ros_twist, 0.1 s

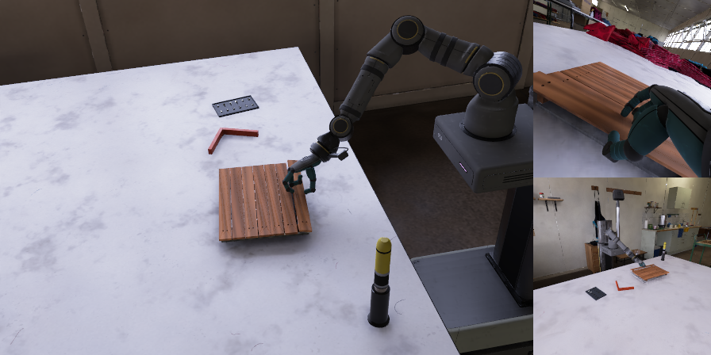R 615 45 796, 22 42 -88, 98 -7 21, 17, tips 15 18 92, 15 58 92, 5 38 53. Base. Camera 844 1304 1802, -9 -80 -59, -98 16 -6

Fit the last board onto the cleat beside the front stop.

twist: {linear: {x: 0.000, y: 0.001, z: -0.006}, angular: {x: 0.00, y: 0.00, z: 0.00}}
gripper: {position: 0.002}
thumb: {thumb_x: 0.000, thumb_y: 0.000, thumb_z: 0.000}
index: {index_x: 0.000, index_y: 0.000, index_z: 0.000}
middle: {middle_x: 0.000, middle_y: 0.000, middle_z: 0.000}
cmd_vel: {linear: {x: 0.000, y: 0.000}, angular: {z: 0.00}}
